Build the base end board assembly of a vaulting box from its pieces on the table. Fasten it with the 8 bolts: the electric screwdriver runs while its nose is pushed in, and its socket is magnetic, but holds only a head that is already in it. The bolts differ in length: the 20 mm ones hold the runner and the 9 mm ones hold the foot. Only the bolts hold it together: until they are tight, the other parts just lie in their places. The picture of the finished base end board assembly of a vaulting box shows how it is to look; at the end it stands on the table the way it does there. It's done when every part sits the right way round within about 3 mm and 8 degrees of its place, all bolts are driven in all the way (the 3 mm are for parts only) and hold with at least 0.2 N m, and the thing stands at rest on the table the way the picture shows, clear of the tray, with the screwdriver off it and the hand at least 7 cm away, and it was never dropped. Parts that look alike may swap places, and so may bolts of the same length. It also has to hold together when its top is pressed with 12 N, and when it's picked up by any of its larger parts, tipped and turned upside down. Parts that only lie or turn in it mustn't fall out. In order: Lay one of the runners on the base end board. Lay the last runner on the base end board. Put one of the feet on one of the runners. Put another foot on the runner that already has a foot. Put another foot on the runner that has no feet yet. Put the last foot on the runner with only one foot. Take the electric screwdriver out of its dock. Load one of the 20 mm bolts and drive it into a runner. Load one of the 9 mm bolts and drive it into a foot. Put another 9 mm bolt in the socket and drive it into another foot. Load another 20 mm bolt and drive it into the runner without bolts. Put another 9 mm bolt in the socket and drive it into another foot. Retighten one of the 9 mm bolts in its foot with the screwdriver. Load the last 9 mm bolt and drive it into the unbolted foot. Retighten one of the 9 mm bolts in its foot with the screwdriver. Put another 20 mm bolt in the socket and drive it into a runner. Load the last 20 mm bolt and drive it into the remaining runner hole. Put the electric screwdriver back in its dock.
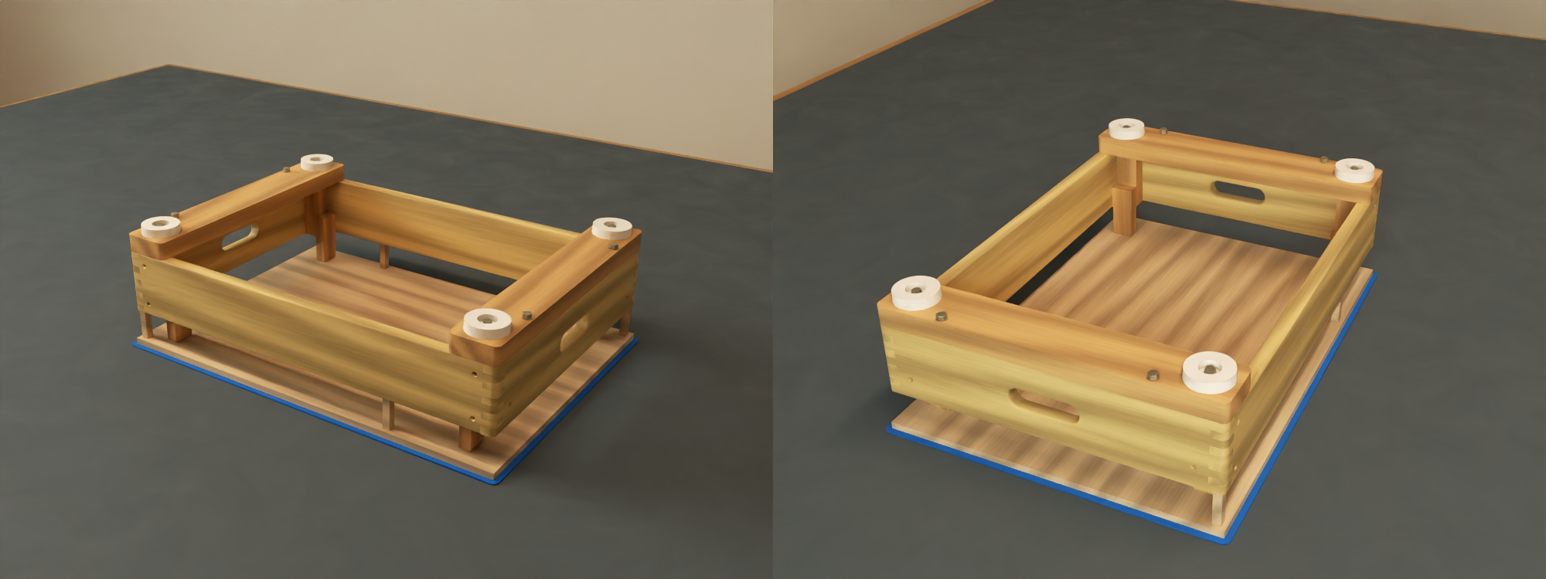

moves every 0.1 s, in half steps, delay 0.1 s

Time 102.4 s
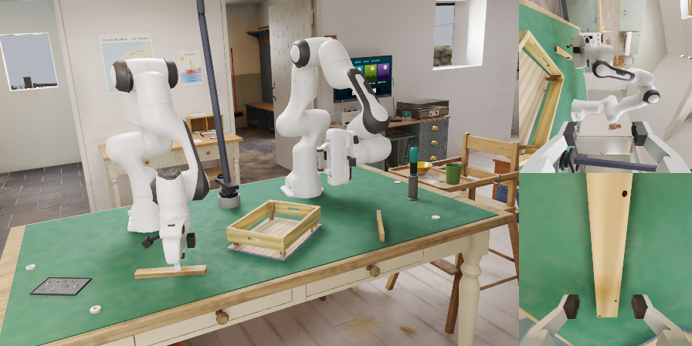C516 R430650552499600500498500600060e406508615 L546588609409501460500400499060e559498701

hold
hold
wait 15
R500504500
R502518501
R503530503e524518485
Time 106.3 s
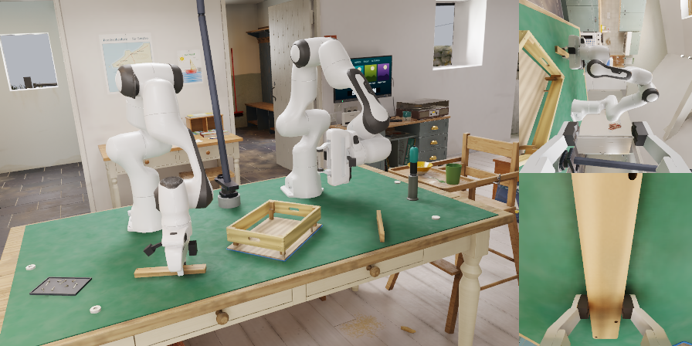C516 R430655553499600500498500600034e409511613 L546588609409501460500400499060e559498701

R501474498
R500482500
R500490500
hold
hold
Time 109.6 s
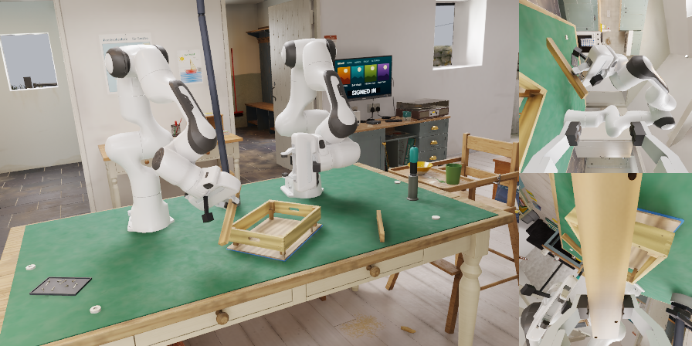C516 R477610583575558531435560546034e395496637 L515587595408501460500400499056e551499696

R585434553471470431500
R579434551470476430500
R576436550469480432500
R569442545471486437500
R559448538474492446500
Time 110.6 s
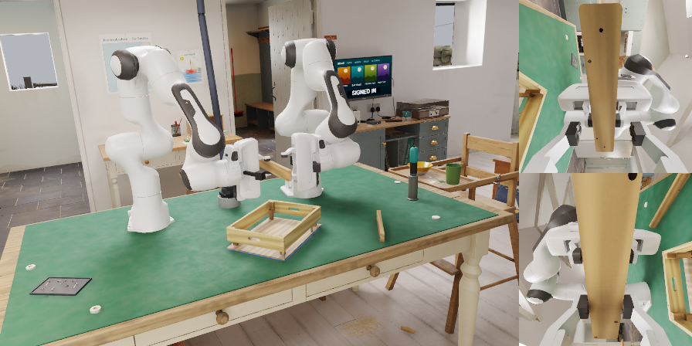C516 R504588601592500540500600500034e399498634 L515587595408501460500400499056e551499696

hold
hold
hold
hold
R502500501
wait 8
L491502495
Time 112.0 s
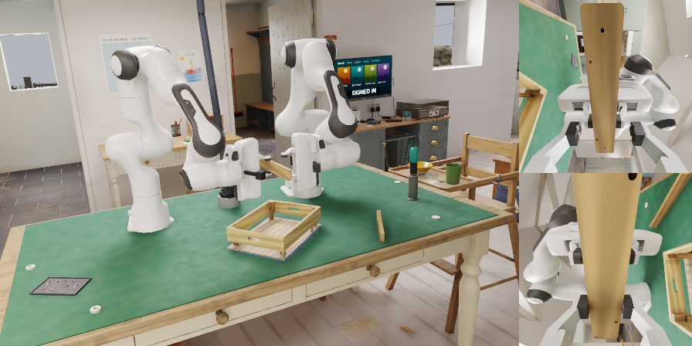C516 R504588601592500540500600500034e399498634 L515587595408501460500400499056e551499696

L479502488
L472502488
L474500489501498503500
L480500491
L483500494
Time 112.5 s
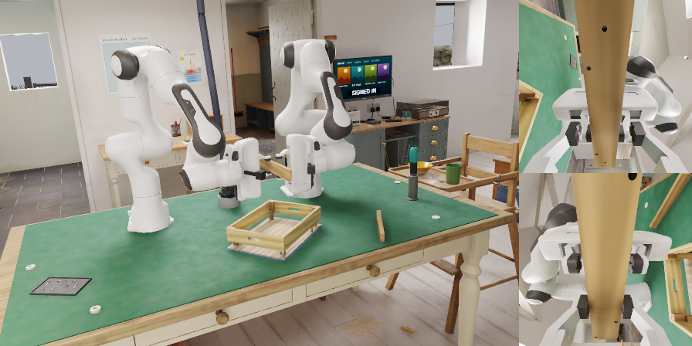C516 R504588601592500540500600500034e399498634 L509588592409500459501400499056e550500694

L489500496
L491502497
hold
hold
L500500500500500500460
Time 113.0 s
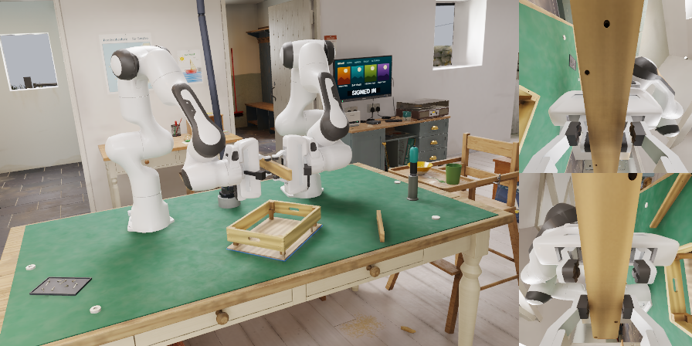C516 R504588601592500540500600500034e399498634 L507588592409500459501400499056e549500694

L500500500500500500460
L500500500500500500460
L500500500500500500460
L500500500500500500490
L500500500500500500490
L500500500500500500490
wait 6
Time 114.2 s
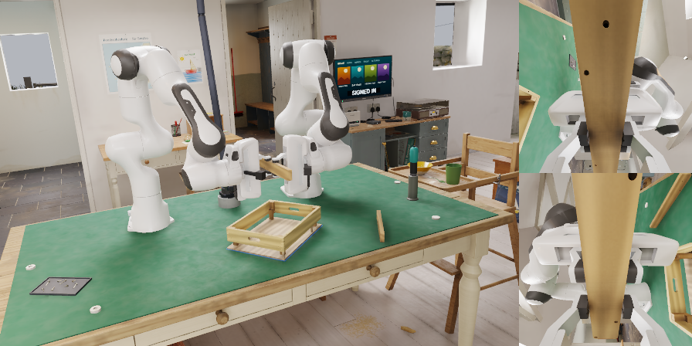C516 R504588601592500540500600500034e399498634 L507588592409500459501400499034e549500694

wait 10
R500500500501500498526
hold
R500500500500500500500
hold
hold
hold
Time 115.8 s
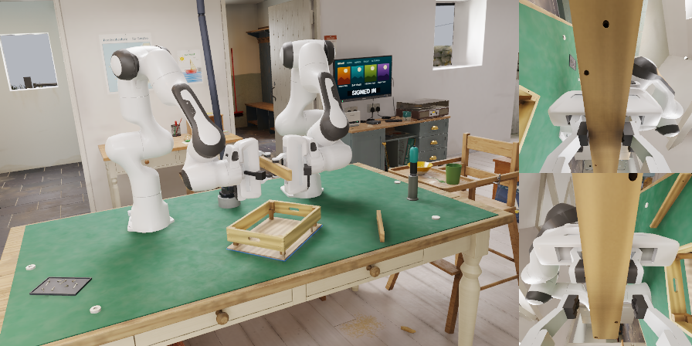C516 R504588601592500540500600500060e399498634 L507588592409500459501400499034e549500694

R494500498 L506500502
R482500491 L518500509501500498500
R464500481499500502500 L531506520505500493500
R443502469497500508500 L537520534519500481500
R430502458491500518500 L533536545533498467500
R423502443482498538500 L520548552544496454500
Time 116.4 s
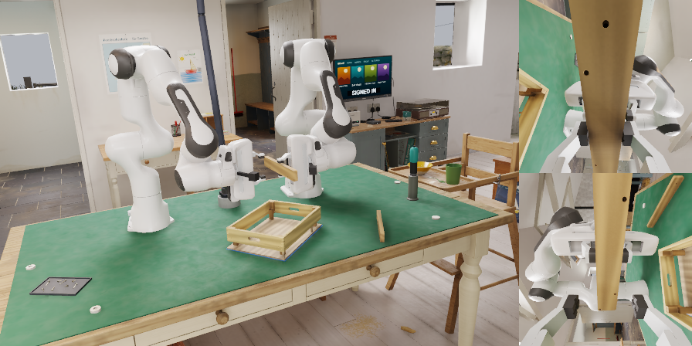C516 R495588596592504539496600499060e395496637 L513591597409512459492401489034e549497701

R424500433476498557500 L509556552551492446500
R425500429472500562500 L505558551554488443500
R432500434472500560500 L505558551550486441500
R443498444476500551500 L503556552546484442500
R458496458482500540500 L501552551543482443500
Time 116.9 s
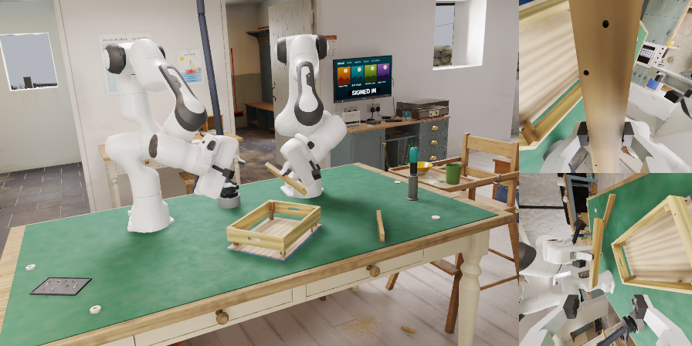C516 R476588580578553534451585479060e389493649 L516606611432567470453430446034e543494713

R472498471488500528500 L500546547536480447500
R481502481491500518500 L501540539529482453500
R488502487494500511500 L500538536526484456500
R494500494496500505500 L500538536523484457500
R499500497 L496538537521484459500
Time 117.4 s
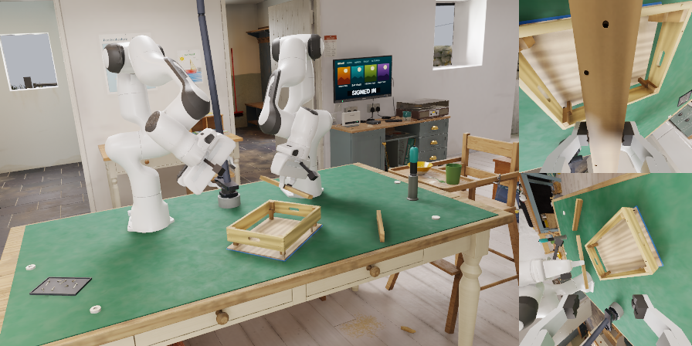C516 R470588573566570528436572473060e388493651 L517617622473596488443474422034e540494714

L497542533520484462500
L500550525514488471500
L503552516509492482500
L502542507503496491500
L499524502
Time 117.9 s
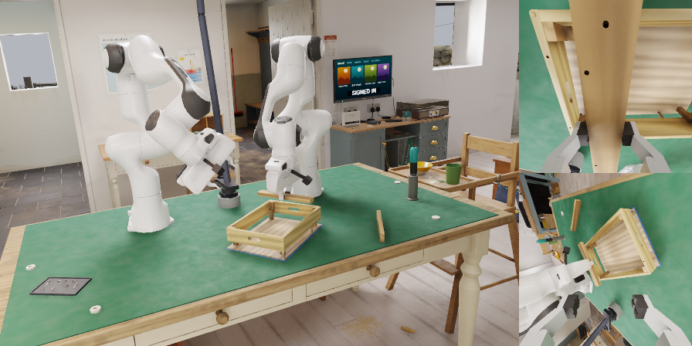C516 R470588573566570528436571472060e388493651 L517629628500600500449500414034e541496705

L500510500
hold
hold
hold
hold
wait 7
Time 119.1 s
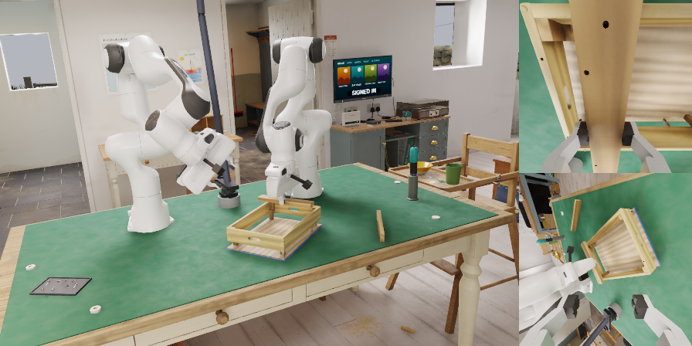C516 R470588573566570528436571472060e389493651 L517631628501600500449500414034e541497703

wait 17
L506500508
L513502524
L522504533
L525504538
L525508538
L521512537
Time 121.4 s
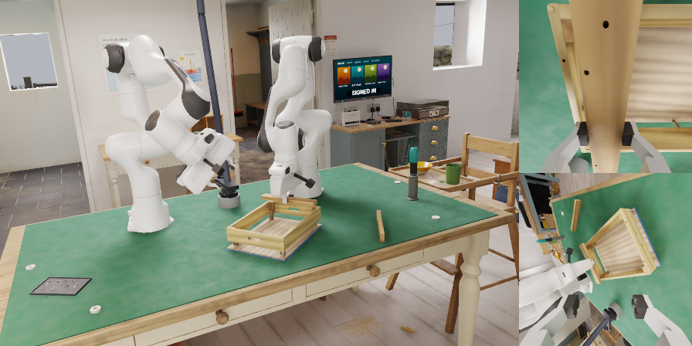C516 R470588573566570528436571472060e388493651 L521632635500600499449500414034e541495709

L515518529
L509520512
L504516501
L501508498
hold
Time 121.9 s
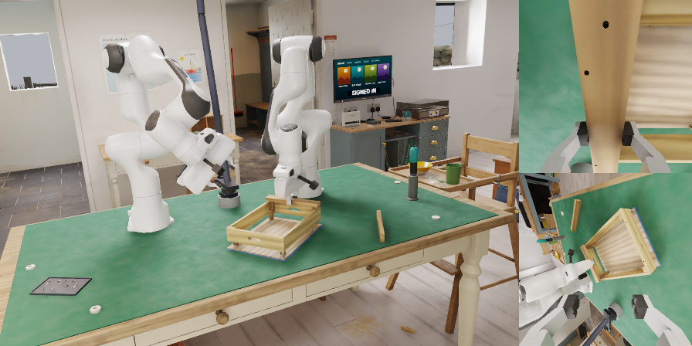C516 R470588573566570528436571472060e389493651 L524636640501600500450500414034e541496707

hold
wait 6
L500502500
L501504498
L501504498
L499504497
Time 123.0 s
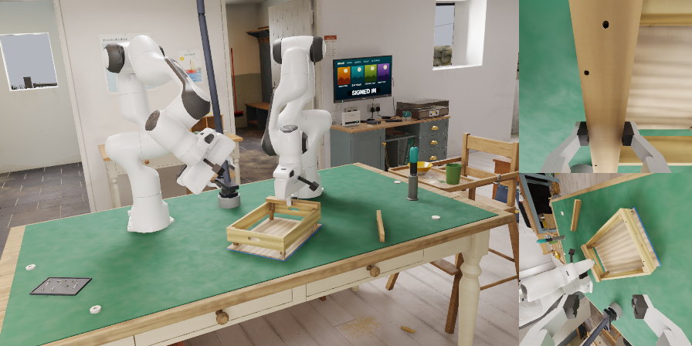C516 R470588573566570528436571472060e389493651 L524637640501600500450500414034e542496706

L498506499
L500506500
L499506502
L501506503
hold
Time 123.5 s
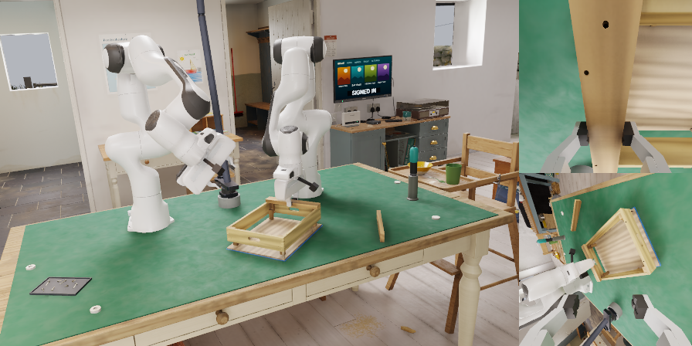C516 R470588573566570528436571472060e389493651 L524638640501600500450500414034e542496705

L504506499
L503504497
L501504496
L499504497500500500500
L496504499
L500504500
L502504501
L500504500
L499504497
L498502499
L500502500
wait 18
L500502500500500500520
hold
hold
hold
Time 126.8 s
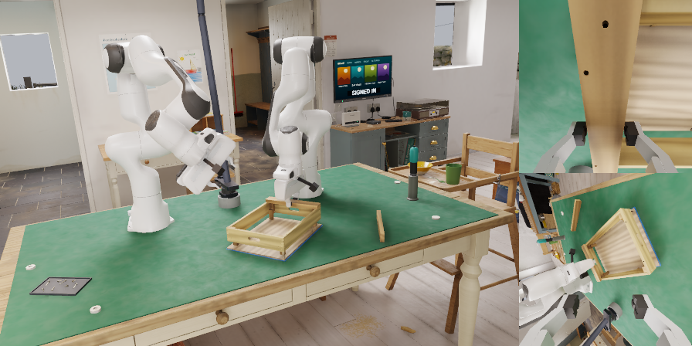C516 R470588573566570528436571472060e389493651 L524638640501600500450501414054e542496705

hold
L500492500
L499482502
L499474502
L499472502
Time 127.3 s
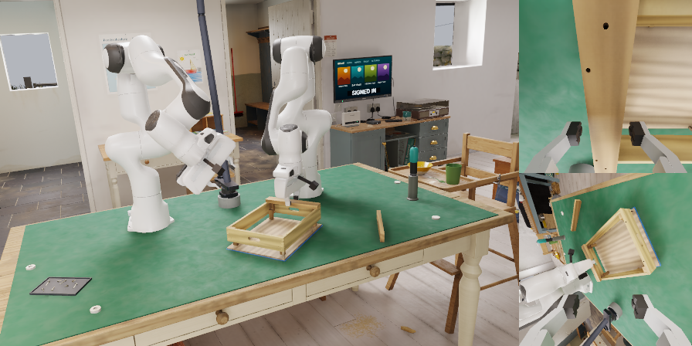C516 R470588573566570528436571472060e388493651 L524635640501600500449500414054e541495709

L500472500
L498480499
L498488499
hold
hold
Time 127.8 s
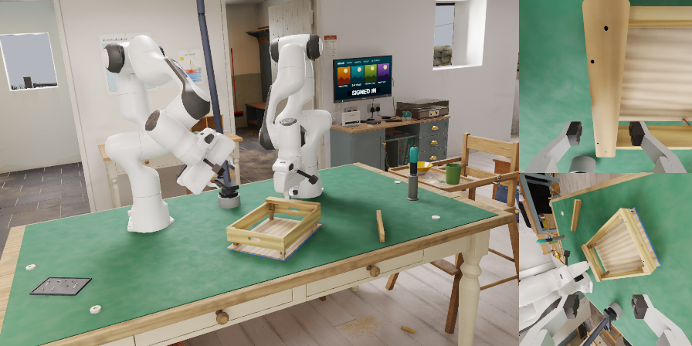C516 R470588573566570528436571472060e388493651 L524630640501600500450500414054e540494715

hold
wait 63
L506490500500502500500
L513478500500506500503
L537480498496518501500
L565494497491532501493
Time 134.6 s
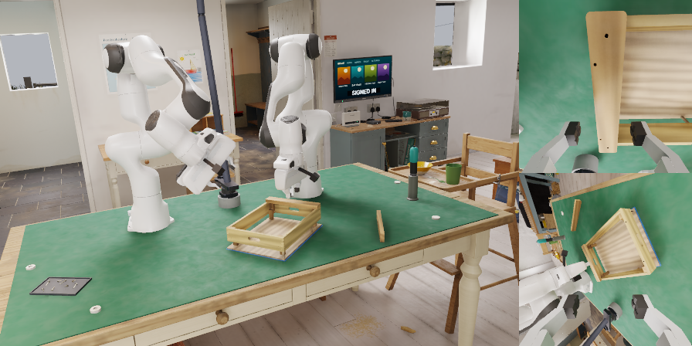C516 R470588573566570528436571472060e389493651 L527627640501600498444499417057e540494719

L588504497489540500500
L598504494487546500492
L602504493488548498500
L602506493489546496500
L598510494487542495500
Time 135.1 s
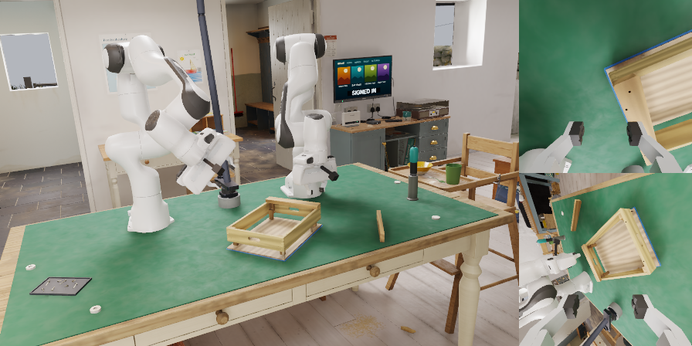C516 R470588573566570528436571472060e388493651 L552628638498599488415492448049e546493718

L589512493487540495500
L583512493489536494496
L577512493490534492500
L573510492490532492500
L572510494490532492500
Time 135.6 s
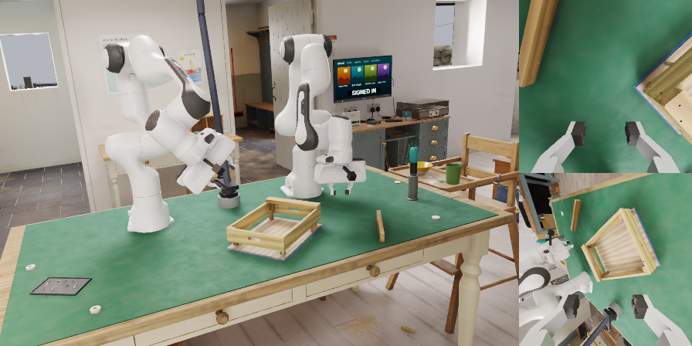C516 R470588573566570528436571472060e388493651 L573630637495598479402491481045e551495711

L574508494490532492500
L575508497490532492497
L576514495490532492500
L575524492491530490500
L562536492492526493500
